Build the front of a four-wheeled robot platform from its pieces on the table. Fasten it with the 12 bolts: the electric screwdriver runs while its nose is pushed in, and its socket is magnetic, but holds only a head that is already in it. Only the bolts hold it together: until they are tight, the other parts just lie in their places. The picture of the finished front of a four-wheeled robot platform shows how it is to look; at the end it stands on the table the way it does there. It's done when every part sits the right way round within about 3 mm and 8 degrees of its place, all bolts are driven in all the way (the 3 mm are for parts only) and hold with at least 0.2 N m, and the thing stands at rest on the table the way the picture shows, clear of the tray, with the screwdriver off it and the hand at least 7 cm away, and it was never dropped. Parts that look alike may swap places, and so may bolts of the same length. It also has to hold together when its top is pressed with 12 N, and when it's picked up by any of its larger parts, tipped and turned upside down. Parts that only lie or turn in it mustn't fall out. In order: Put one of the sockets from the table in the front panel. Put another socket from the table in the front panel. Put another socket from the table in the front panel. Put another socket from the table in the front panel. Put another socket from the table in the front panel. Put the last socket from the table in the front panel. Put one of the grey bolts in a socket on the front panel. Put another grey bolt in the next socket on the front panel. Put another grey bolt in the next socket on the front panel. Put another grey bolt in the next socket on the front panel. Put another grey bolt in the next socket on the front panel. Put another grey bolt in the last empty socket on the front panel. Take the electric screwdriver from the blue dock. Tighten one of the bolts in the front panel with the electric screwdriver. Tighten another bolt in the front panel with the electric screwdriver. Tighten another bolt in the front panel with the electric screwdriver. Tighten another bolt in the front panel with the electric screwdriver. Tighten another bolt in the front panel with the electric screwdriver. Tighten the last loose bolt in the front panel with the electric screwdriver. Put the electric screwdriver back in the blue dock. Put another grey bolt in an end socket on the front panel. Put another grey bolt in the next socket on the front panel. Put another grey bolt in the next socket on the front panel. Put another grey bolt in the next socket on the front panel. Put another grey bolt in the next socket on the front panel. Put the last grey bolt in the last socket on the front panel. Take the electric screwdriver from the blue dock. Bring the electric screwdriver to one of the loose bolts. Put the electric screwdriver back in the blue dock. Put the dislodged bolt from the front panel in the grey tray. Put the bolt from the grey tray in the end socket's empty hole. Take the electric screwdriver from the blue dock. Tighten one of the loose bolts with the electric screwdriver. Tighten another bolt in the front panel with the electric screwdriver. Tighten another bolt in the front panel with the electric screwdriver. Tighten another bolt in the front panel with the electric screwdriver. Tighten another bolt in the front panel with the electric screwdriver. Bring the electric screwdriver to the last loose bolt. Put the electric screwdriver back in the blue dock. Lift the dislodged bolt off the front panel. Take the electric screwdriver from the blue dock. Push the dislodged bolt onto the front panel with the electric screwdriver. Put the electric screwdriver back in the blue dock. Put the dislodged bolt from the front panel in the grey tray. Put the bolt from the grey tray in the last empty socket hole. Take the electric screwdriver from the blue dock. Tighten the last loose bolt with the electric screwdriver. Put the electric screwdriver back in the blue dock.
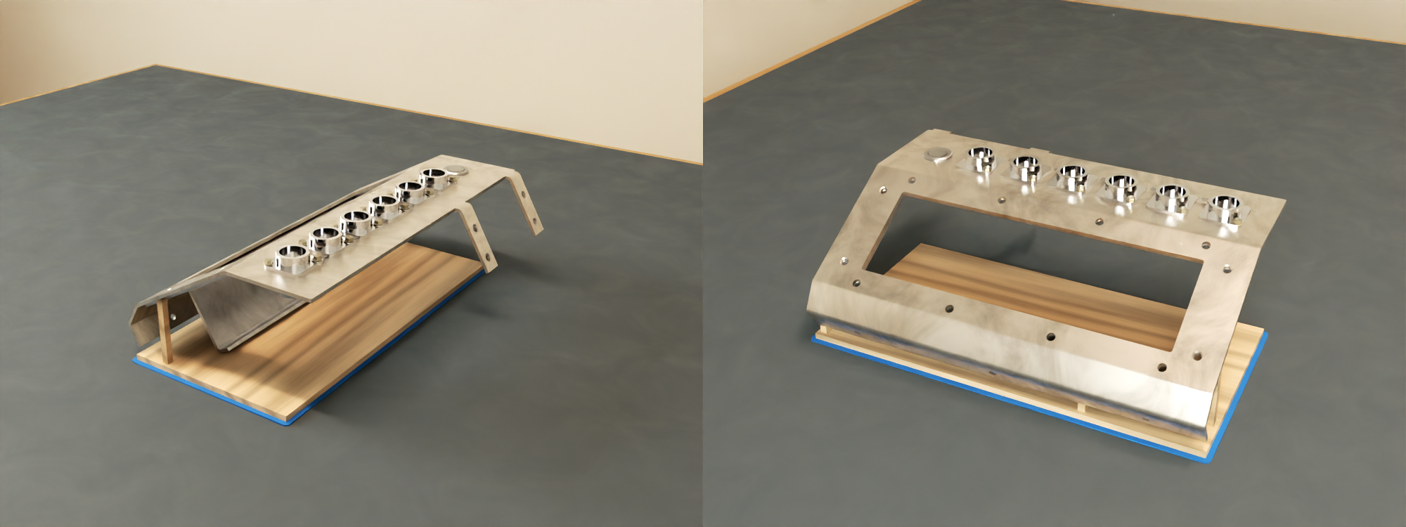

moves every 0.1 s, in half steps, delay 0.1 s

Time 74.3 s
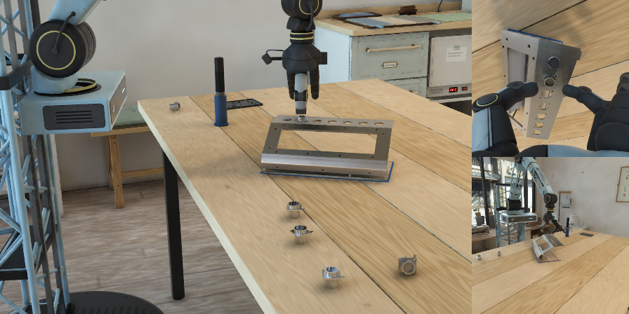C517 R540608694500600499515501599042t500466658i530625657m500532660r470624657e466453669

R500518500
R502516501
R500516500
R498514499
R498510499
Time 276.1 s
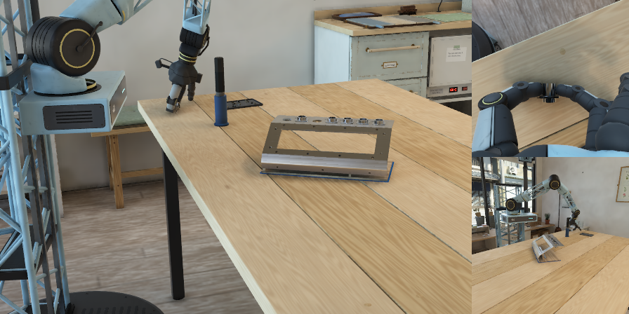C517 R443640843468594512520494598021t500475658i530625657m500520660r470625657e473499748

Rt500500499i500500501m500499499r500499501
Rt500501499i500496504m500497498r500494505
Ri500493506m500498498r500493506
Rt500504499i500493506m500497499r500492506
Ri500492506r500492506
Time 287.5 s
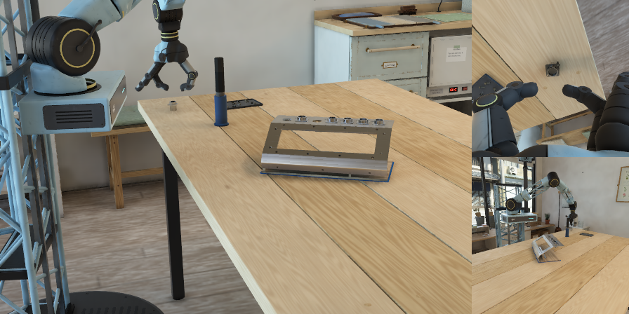C517 R445624846501600505404500527042t500466658i530623659m500532660r470625657e470494747

R498506506494492501500
hold
hold
hold
hold
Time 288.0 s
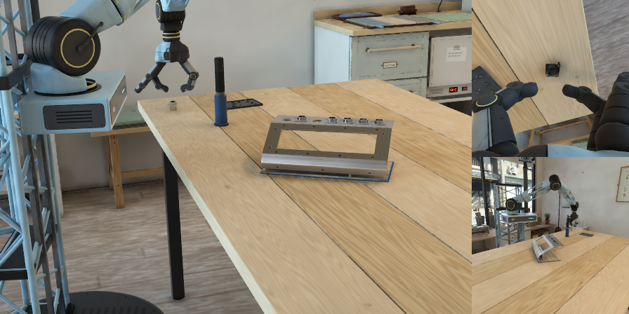C517 R445625848500600500402500518042t500466658i530623659m500532660r470625657e471499750

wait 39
R500500497
R498508493
R495518488
R493532484
R491538482
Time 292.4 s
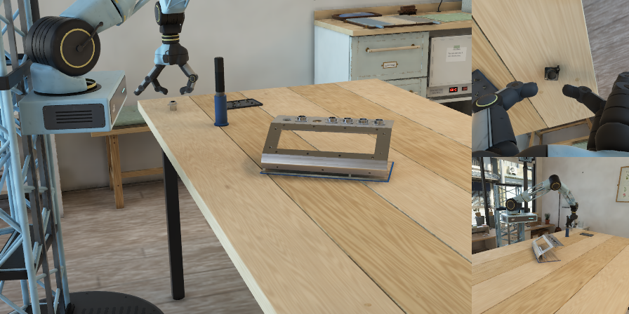C517 R444628846500600500402500519042t500466658i530623659m500532660r470625657e471499750

R493536486
R495530491
R497522495
R500512497
R500504500
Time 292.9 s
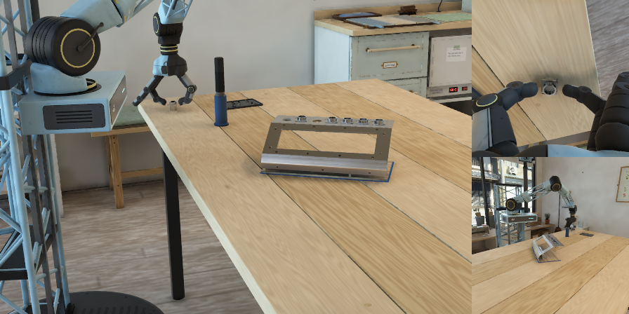C517 R443636843500600499402500519042t500466658i530623659m500532660r470625657e471502751

R500500500501500498500
hold
hold
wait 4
Rt500503500i500502498m500498500
Rt500506500m500495500
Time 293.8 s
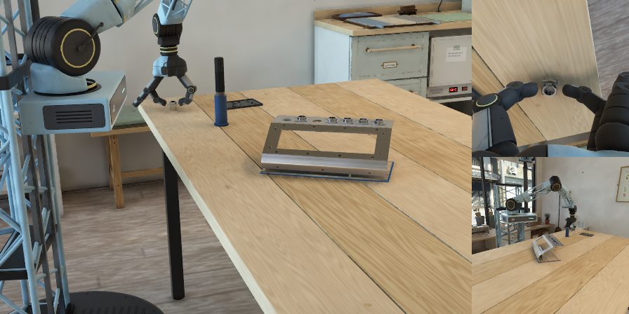C517 R443636843501600500402501519042t500466658i530623659m500532660r470625657e471502752

hold
Rt500505500m500495500
Rm500495500
Rt500503500m500495500
Rm500495500
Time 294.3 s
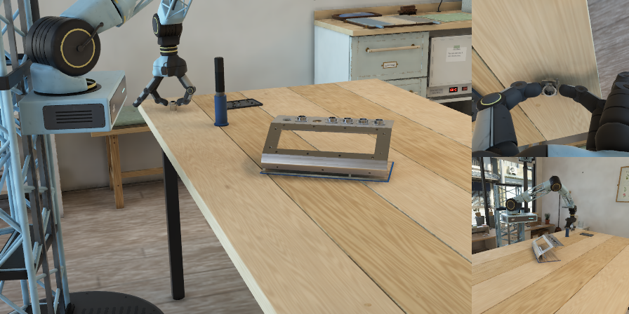C517 R443636843501600500402501519029t500472658i530622660m500525660r470625657e471502752

Rt500503500m500495500
Rt500499500m500499500
Rt500501499i500502498m500497499r500498502
Rt500502498i500497502m500496497r500493506
Ri500494505
Rt500503499i500494505m500495498r500493506
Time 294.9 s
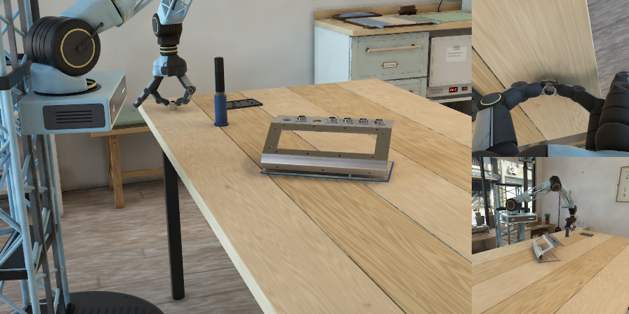C517 R443636843501600500402501519025t500473658i530618663m500521659r470621660e471502752

Ri500496503r500492506
Rr500492506
Ri500498501
Ri500498501m500497500r500494504
Ri500497502
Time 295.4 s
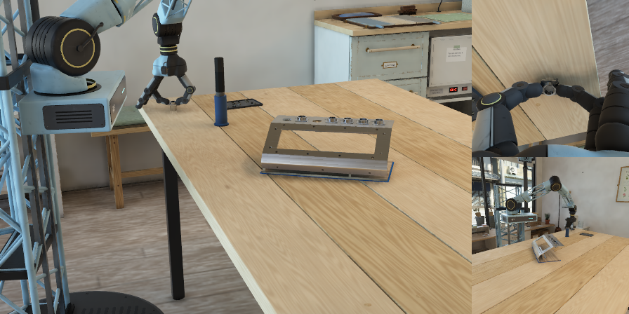C517 R443636843501600500402501519022t500474657i530612668m500520659r470611668e471502752

Ri500495503
Ri500495503r500497502
hold
Rt500503499i500496502m500496499
Ri500496502
Ri500496502
Ri500496502
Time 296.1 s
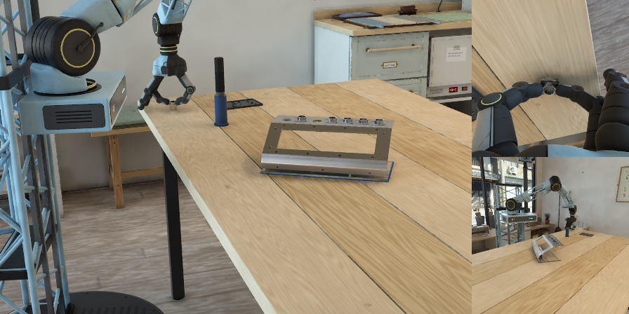C517 R443636843501600500402501519020t500475657i530603672m500519659r470606671e471502752

R500498500
R502480501
R503454500t500503500m500496499e504482483
R503420500
R501396498
R498388499499502502500t500503499m500495499
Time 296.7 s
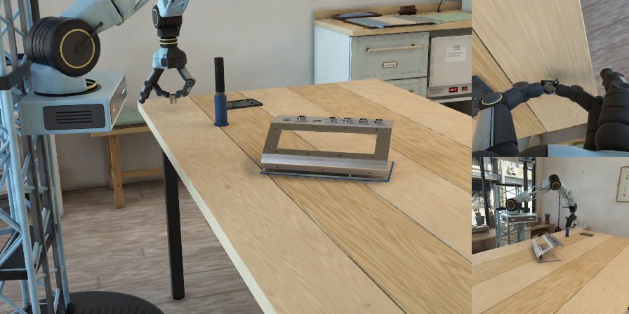C517 R444627843501600500402501519019t500476658i530600674m500518660r470606672e471497748

R498390499499508502500
R500394500500512500500t500504498m500495498e486450470
R500394500498516499500
R500394497497518500500
R501394496499518502500
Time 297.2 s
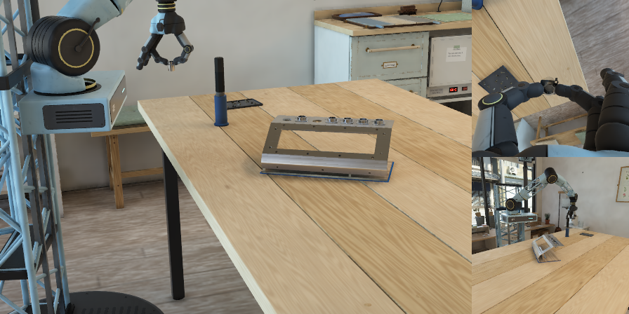C517 R444597843501600500404501527018t500476658i530600674m500518660r470606672e467482739

R511396483500520500500
R523404467500522500500e487450450
R538432446499524502500
R552460426499526502500
R561484415498526499500
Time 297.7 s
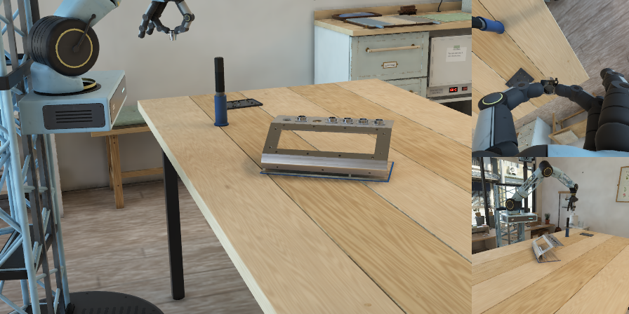C517 R448572836500600500411500545018t500476658i530600674m500518660r470606672e463469726

R562494411498526499500
R563498412499528502500
R563498412499528502500
R560498409497528500500e492470428
R556498408497528500500
